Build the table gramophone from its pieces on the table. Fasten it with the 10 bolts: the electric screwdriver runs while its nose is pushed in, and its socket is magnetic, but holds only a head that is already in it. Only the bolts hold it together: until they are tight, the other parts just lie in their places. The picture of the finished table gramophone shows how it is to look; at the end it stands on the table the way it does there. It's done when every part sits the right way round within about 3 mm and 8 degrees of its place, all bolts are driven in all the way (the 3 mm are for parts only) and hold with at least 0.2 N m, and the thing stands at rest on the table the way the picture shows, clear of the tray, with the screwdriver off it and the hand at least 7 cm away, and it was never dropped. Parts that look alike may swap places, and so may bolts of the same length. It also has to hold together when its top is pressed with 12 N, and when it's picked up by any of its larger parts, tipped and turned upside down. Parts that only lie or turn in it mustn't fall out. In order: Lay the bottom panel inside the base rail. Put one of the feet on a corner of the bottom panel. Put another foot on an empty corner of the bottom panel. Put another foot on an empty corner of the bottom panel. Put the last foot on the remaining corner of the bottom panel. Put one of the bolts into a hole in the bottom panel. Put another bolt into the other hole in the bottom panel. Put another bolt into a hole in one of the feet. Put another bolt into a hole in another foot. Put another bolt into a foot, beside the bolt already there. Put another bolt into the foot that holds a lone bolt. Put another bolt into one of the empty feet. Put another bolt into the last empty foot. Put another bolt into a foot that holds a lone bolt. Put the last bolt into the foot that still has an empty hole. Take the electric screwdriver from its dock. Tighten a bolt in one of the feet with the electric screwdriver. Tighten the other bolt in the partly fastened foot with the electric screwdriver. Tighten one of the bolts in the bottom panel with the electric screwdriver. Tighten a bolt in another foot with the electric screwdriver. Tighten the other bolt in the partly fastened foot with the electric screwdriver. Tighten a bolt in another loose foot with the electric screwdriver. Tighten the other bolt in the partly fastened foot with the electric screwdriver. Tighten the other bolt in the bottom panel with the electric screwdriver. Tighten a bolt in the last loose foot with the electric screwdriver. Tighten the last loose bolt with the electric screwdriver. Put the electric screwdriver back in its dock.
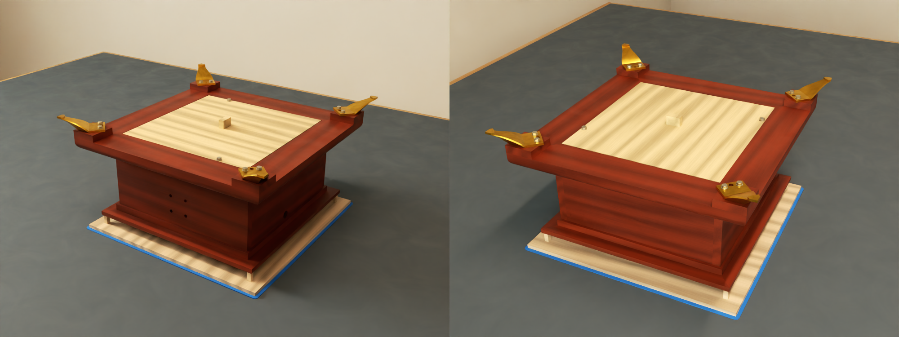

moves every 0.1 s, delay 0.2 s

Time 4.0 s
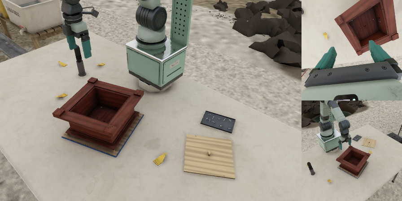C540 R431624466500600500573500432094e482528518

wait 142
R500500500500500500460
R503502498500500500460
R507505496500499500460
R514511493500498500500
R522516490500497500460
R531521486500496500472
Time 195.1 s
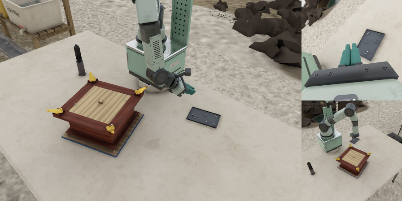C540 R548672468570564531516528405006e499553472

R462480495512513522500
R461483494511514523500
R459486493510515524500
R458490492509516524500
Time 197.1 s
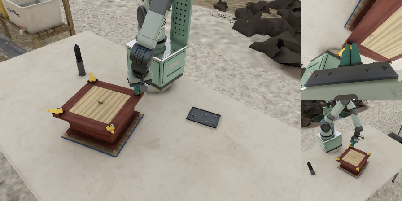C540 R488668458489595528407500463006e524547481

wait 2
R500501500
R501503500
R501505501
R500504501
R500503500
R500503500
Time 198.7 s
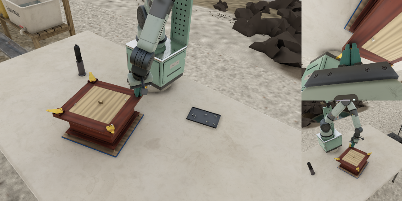C540 R488671458489595528407500463006e524549479

hold
hold
hold
hold
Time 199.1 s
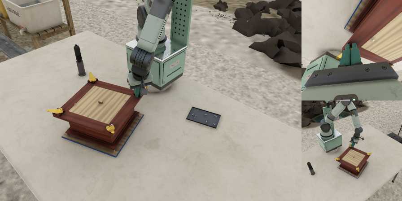C540 R488671458489595528407500463006e524549479

hold
hold
hold
hold
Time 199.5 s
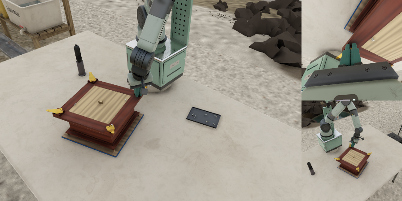C540 R488671458489595528407500463006e524549479

hold
hold
hold
hold
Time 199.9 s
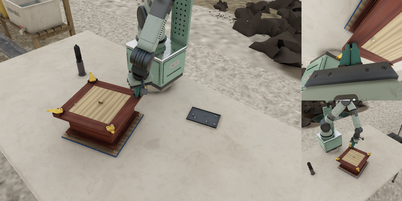C540 R488671458489595528407500463006e524549479

hold
hold
hold
hold
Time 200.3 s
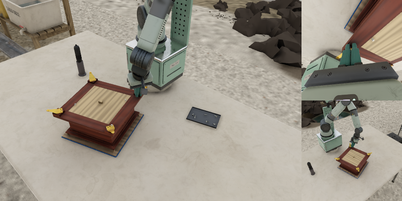C540 R488671458489595528407500463006e524549479

hold
hold
hold
hold
hold
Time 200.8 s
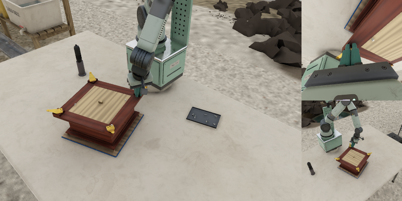C540 R488671458489595528407500463006e524549479

hold
hold
hold
hold
hold
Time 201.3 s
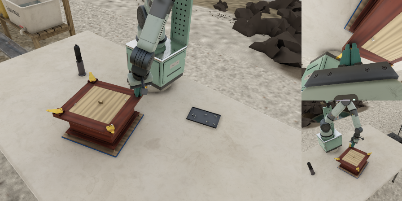C540 R488671458489595528407500463006e524549479

hold
hold
hold
hold
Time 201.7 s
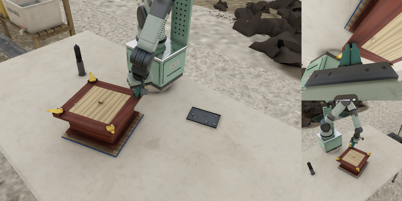C540 R488671458489595528407500463006e524549479

R500500500500501500515
R500500500500501500505
hold
hold
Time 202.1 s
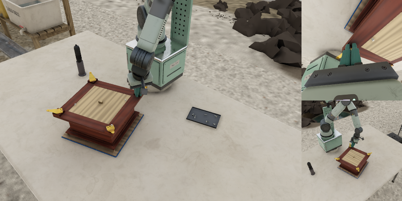C540 R488671458489595529407500464013e524549479

hold
R500498499
R500496499
R501493500
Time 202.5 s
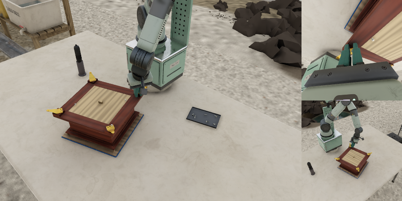C540 R488671458489595529407500464011e524549479

R505491500499498498519
R518493499498492489500
R533496497497487480500
R542498496495484477500
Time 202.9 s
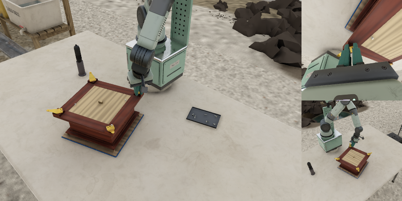C540 R490668458491596527408503461022e521546482

R546499496493484477500
R549500495492484477500
R549501495491485478500
R549503495490486478500
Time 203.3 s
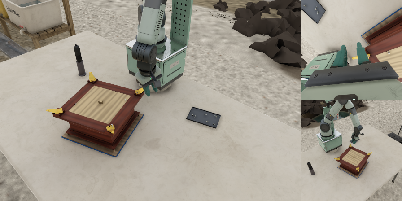C540 R508667457518596521425527440030e512542485

R549506496490486478500
R549508498489486479500
R549510498487487479500
R546513497486488480500
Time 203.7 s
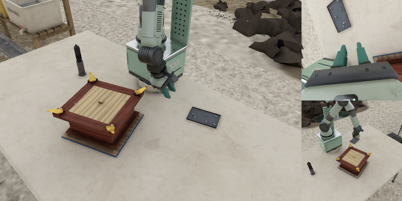C540 R529669455544589515451537421030e504545481

R544516496486489481500e473530472
R543519495485490481500
R541521495485491481500
R538525496484491482500e470557468
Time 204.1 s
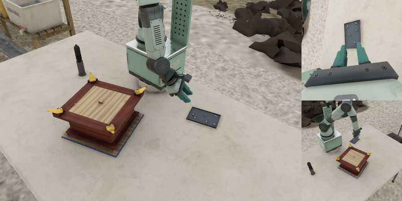C540 R549675454565575508476530408030e492557470

R534530497484492483500
R529535499484493484500
R523538499486495486500
R514537499491497491500
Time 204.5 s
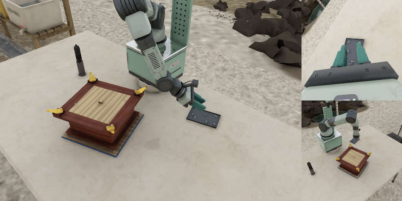C540 R565687452582557503495512401030e482584456

R507532501495499496500
R503520501
R501509500
hold
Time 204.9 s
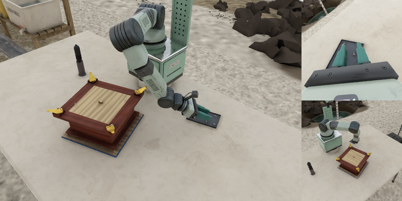C540 R571701452588547500500500400030e481602452

hold
hold
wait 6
R500500500500500499480
R500500499
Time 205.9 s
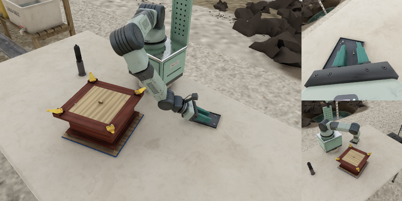C540 R571703452588547500500500400030e481603452

R499500499500500500500
R500500499
hold
R500501500
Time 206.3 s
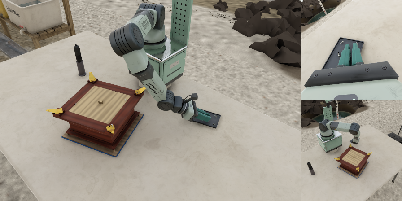C540 R571703452588547500499500400010e481603452

R500502500
R501504500
R501505500
R500505500
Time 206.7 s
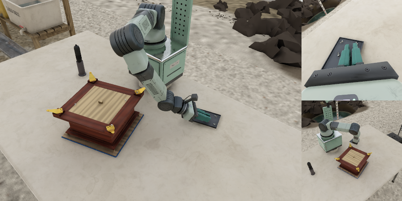C540 R571703452588547500500500400010e481604452

R500504500
R500504499
R500503499
R500502500
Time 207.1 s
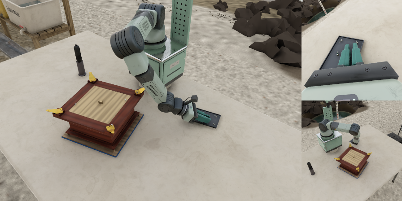C540 R571705452588547500500500400010e481606452

R500502500
R500503500
R500500500
hold
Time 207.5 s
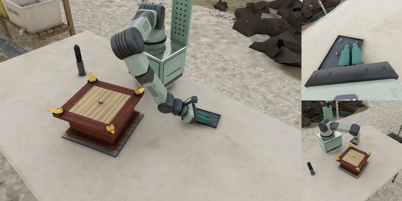C540 R571706451589546500500500400010e481606451

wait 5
R500501500
R500501500500500500490
hold
hold
hold
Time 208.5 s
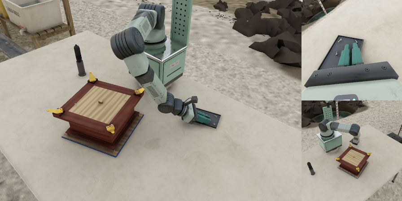C540 R571706451588547500500500400009e481606451

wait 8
R500500500
R500499501500500500514
R500499501500500500504
hold
R500498499
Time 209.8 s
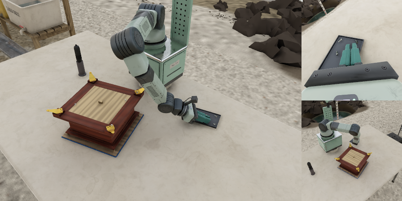C540 R571706452588547500500500400009e481606452

R500495499
R501489500
R500487500500500500520
R500494500
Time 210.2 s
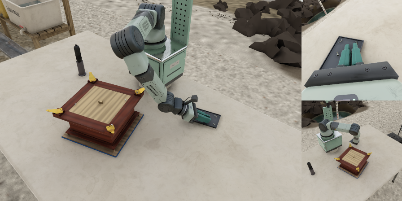C540 R571702452588547500500500400009e481604452

R500501500
R500503500
hold
hold
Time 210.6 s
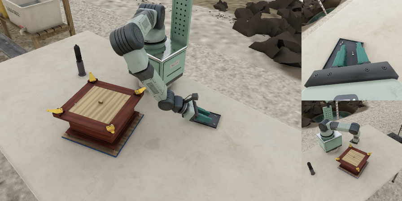C540 R571702452588547500500500400029e481603452

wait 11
R500500500500500500480
R500500500500498500500
R500500501500496500500
R500501501
R500502500500499500500
